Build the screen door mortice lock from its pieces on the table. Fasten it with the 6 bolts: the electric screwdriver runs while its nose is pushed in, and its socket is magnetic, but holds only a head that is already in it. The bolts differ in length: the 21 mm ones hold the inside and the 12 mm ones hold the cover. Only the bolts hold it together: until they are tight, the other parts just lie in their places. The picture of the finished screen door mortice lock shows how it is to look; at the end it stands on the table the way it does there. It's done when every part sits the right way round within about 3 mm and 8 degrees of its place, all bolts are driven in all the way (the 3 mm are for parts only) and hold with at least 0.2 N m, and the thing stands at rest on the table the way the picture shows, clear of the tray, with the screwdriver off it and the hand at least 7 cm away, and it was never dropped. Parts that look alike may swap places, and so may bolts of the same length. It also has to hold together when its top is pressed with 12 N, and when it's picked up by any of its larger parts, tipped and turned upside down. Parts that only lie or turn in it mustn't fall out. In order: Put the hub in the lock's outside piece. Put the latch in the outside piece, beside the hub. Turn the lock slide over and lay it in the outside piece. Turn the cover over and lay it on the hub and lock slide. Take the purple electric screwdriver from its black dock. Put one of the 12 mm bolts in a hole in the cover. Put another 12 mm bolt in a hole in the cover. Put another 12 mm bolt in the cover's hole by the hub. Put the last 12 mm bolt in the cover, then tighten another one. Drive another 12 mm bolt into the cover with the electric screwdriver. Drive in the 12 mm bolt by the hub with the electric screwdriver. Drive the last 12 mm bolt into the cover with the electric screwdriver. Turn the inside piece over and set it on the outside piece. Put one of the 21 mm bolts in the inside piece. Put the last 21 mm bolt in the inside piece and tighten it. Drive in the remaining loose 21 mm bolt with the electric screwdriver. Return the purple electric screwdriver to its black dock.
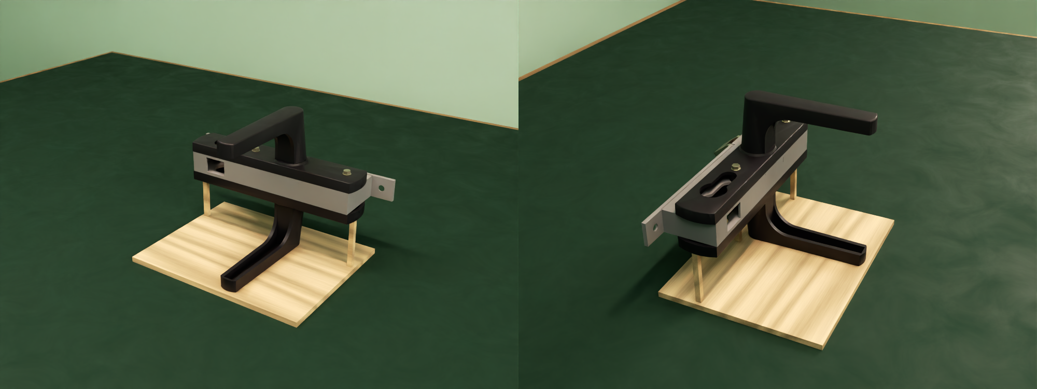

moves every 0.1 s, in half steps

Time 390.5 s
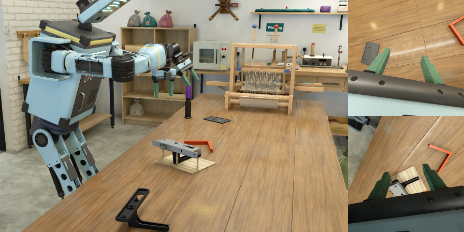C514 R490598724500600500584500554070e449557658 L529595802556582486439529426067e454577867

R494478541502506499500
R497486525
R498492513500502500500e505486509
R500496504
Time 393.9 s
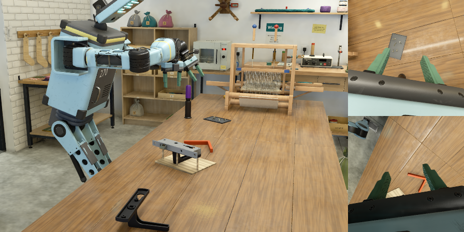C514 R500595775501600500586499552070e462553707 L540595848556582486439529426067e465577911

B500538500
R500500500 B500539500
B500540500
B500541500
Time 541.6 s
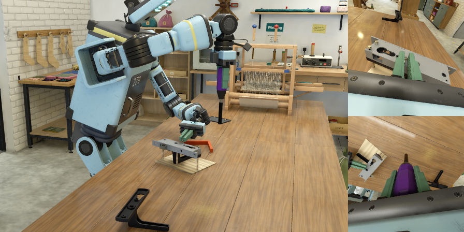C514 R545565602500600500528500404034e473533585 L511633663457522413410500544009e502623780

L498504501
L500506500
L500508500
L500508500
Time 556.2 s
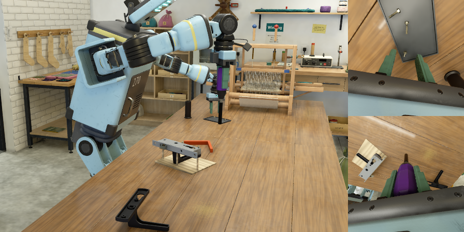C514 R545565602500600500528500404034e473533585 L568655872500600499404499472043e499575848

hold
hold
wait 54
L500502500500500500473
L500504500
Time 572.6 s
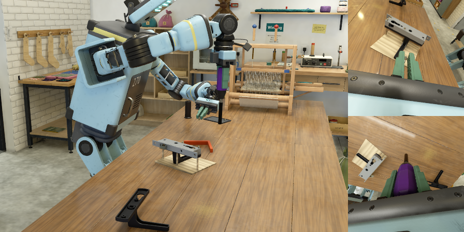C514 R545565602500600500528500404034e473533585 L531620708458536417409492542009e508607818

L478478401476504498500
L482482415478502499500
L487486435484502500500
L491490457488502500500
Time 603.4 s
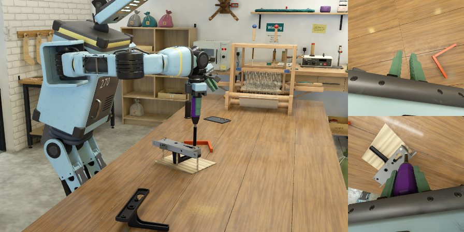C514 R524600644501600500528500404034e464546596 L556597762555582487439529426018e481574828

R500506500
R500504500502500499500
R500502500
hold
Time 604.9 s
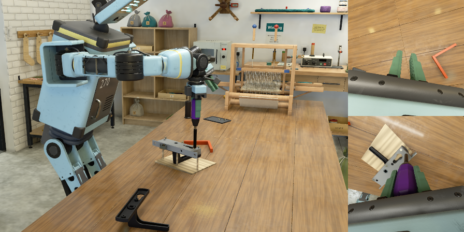C514 R525602644501600500528500404034e463547596 L556597762555582487439529426018e481574828

R500506500
R498508501
R501508502
hold
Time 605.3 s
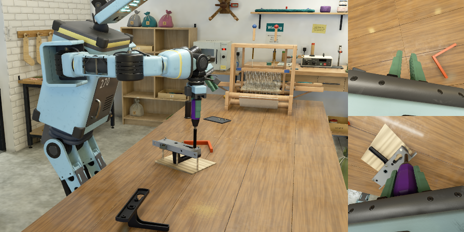C514 R525603644501600500528500404034e463547596 L556597762555582487439529426018e481574828

R498508501
hold
hold
R499506498
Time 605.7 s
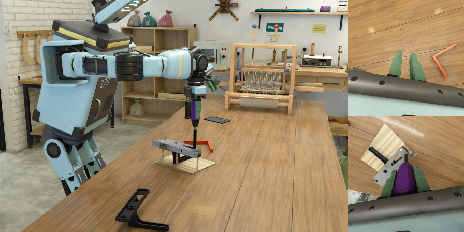C514 R524603644501600500528500404034e463547596 L556597762555582487439529426018e481575828

R498506497
R501506497
R502506496
R503508498
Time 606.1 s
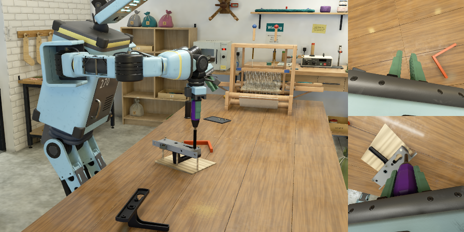C514 R524604644501600501528501404034e463548595 L556597762555582487439529426018e481574828

R503508501
hold
R502508503
R499508503
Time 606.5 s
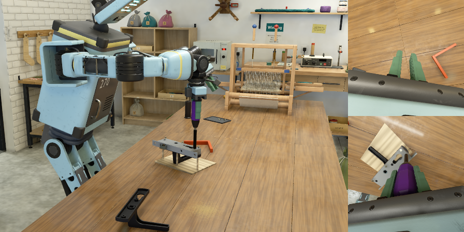C514 R525604644501600500528500404034e464548596 L556597762555582487439529426018e481574828

R498508504
R497506502
R497508499
R499508498
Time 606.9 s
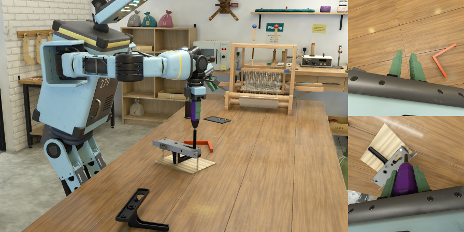C514 R524604644502600500528499404034e463548596 L556597762555582487439529426018e481574828

R502508499
hold
hold
R500508500
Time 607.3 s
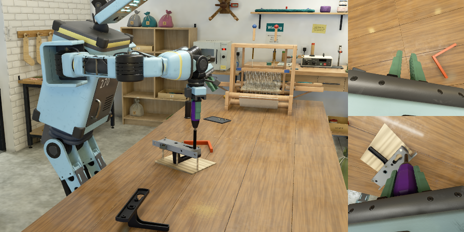C514 R524604644501600500528500404034e464548596 L556597762555582487439529426018e481574828

hold
hold
R500508500
hold
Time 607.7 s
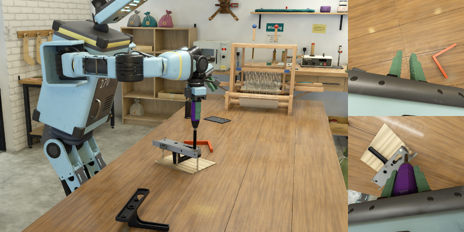C514 R524604644501600500528500404034e464548596 L556597762555582487439529426018e481574828

R500510500
hold
hold
hold
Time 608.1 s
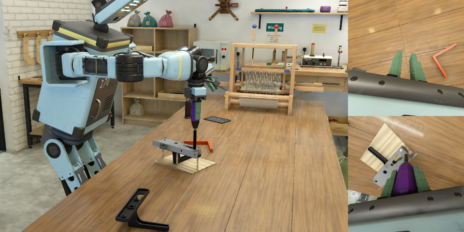C514 R524605644501600500528500404034e464548596 L556597762555582487439529426018e481574828

hold
hold
hold
R500508500
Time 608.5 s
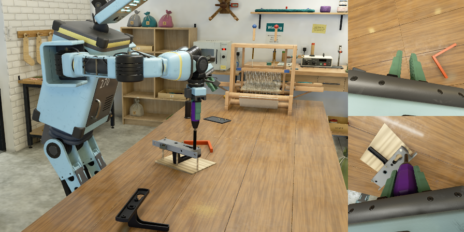C514 R524605644501600500528500404034e464548596 L556597762555582487439529426018e481574828

hold
R500510500
hold
hold
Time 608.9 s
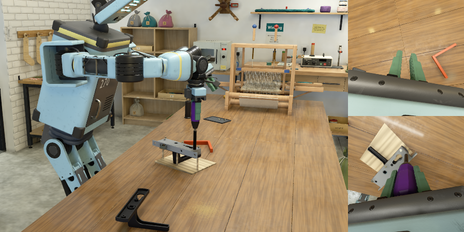C514 R524605644501600500528500404034e464548596 L556597762555582487439529426018e481574828

hold
hold
hold
Re498578504
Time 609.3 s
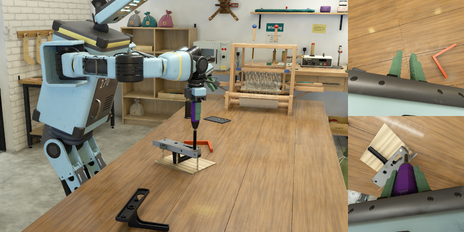C514 R524605644501600500528500404034e464548596 L556597762555582487439529426018e481574828

R500506500500502500500
R501510497
hold
hold
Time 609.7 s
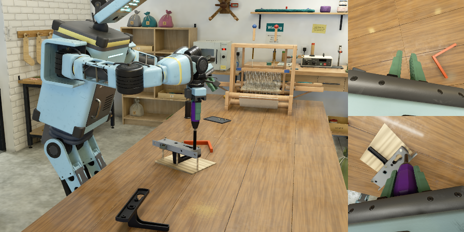C514 R524605644501600500528500404034e463557596 L556597762555582487439529426018e481574828

hold
hold
hold
R500510500
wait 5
R500510500
hold
hold
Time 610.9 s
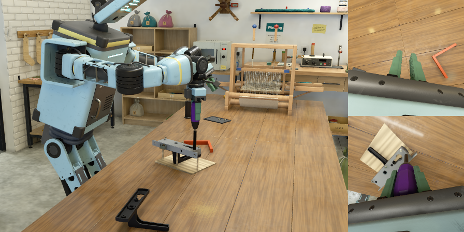C514 R524605644501600500528500404034e463557596 L556597762555582487439529426018e481574828

hold
hold
Re497514499
hold
hold
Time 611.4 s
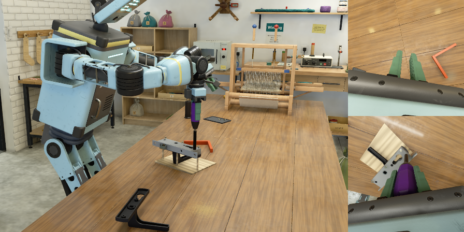C514 R524605644501600500528500404034e463559597 L556597762555582487439529426018e481574828

hold
hold
hold
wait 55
R500506500
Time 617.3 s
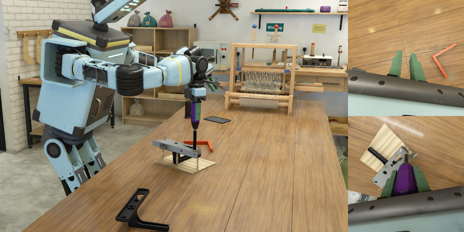C514 R524605644501600500528500404034e463559597 L556597762555582487439529426018e481574828

R500502500
R502494499
R502484499
R506476506
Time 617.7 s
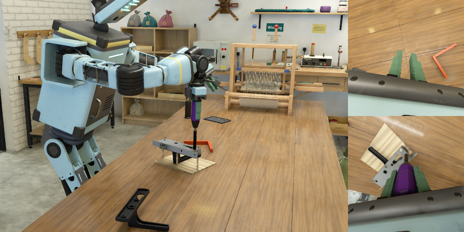C514 R525603644501600500528500404034e464558597 L556597762555582487439529426018e481574828

R512464512
R513472518
R513482518
R513496513
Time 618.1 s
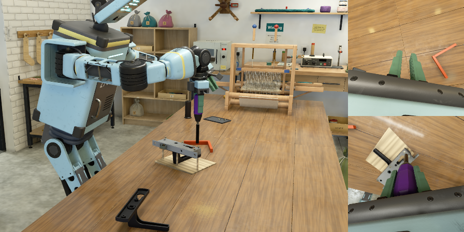C514 R528598647501600500528500404034e466555600 L556596762556582487439529426018e481574828

R509504511
R504508507
R503504505
R502502503
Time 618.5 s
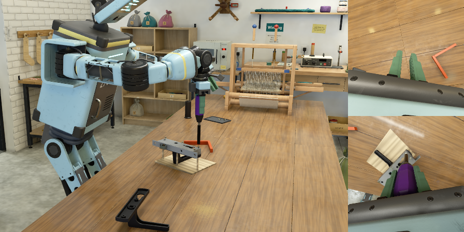C514 R529600649501600500527500404034e467555602 L556597762555582487439529426018e481574828

hold
hold
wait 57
R500502500
R500504500
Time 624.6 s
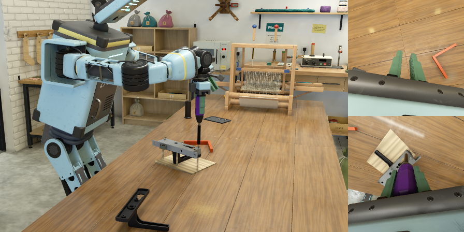C514 R529600649501600500528500404034e468556602 L556597762555582487439529426018e481574828

R499506498
R499504498
R500504500
R500502500
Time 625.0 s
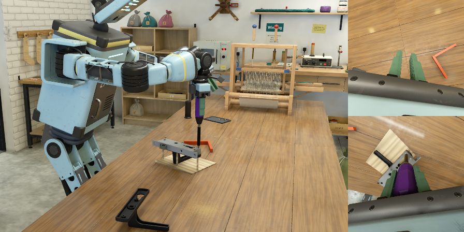C514 R529602649501600500527500404034e467556602 L556597762555582487439529426018e481574828

hold
hold
R498498501
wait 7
R500502500
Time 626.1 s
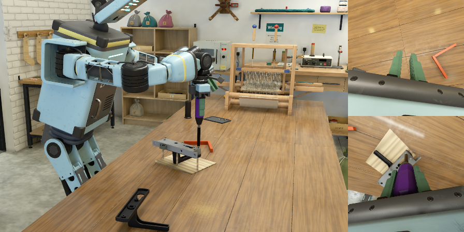C514 R529602649501600500527500404034e467557602 L556597762555582487439529426018e481574828

R500504500
R500506500
R500508500
hold
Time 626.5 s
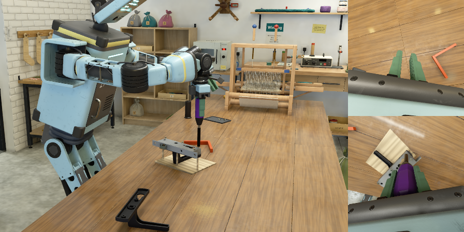C514 R529603649501600500528500404034e467557602 L556597762555582487439529426018e481574828

R501508502
hold
R498508501
hold
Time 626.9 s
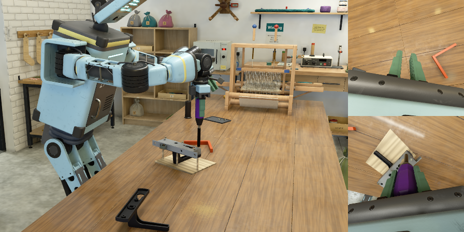C514 R529603649501600500527500404034e467557602 L556597762555582487439529426018e481574828

R496506498
R498506497
hold
R501508497
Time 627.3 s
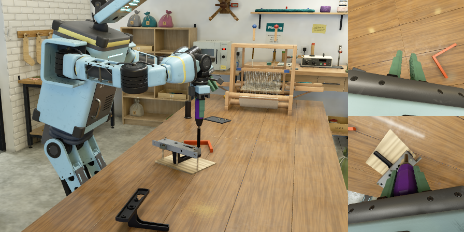C514 R529603649502600501528500404034e467558602 L556597762555582487439529426018e481574828

R502508496
hold
R502508499
R503508501
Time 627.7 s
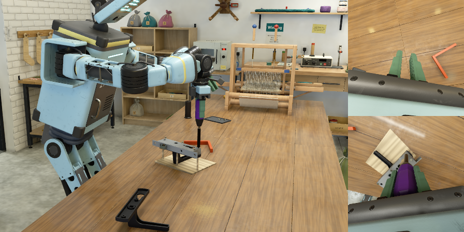C514 R529604649501600501528501404034e467558602 L556597762555582487439529426018e481574828

R502508503
R499508503
R497508502
R496508500
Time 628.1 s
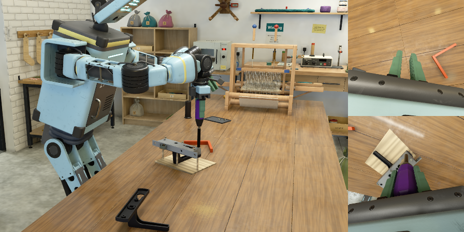C514 R529604649501600500528499404034e467558602 L556597762555582487439529426018e481574828

R495508499
R498508497
R501508497
R502510499
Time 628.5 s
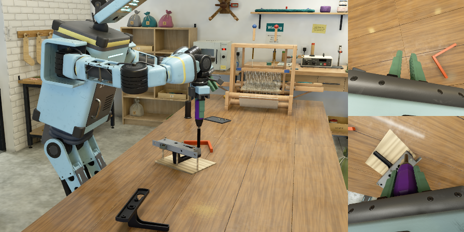C514 R529604649502600500528500404034e467558602 L556597762555582487439529426018e481574828

hold
hold
hold
hold
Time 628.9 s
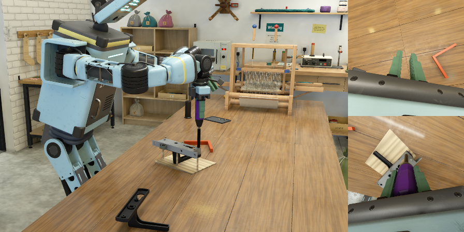C514 R529604649502600500528500404034e467558602 L556597762555582487439529426018e481574828

hold
R499510498
hold
hold
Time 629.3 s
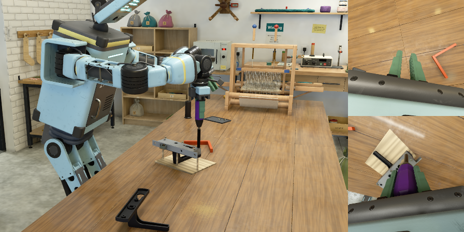C514 R529605649502600500528500404034e467558602 L556597762555582487439529426018e481574828

hold
hold
R500510500
hold
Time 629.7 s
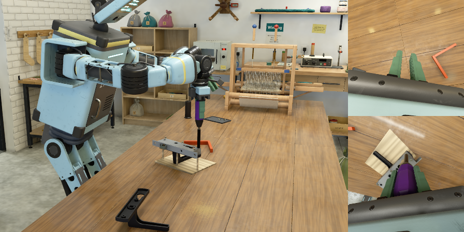C514 R529605649502600500528500404034e467558602 L556597762555582487439529426018e481574828

hold
hold
R499510498
hold
